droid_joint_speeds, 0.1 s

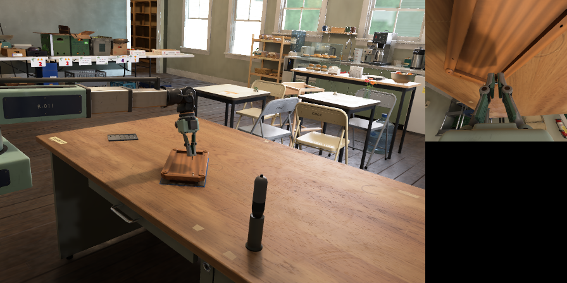R joints 4 88 130 131 -19 -91 98, 753 -116 94, -7 -32 -95, 98 -20 0, 6. Torso joints 610. Base. Camera -147 -1109 578, 68 66 -31, 71 -70 6

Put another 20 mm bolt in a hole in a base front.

[0.07, -0.09, 0.015, 0.014, -0.20, 0.06, -0.01, 1.00, 0.000, 0.000, 0.000, 0.00]
